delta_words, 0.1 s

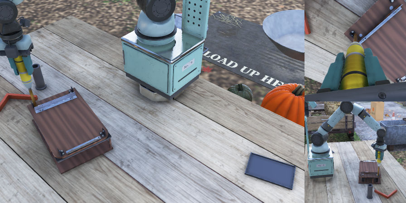R -443 631 892, 0 100 1, 100 0 1, 33. Camera 871, -1 66 75, 100 1 0

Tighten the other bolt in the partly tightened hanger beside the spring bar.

R right 1 up 3 ccw 2 close 32
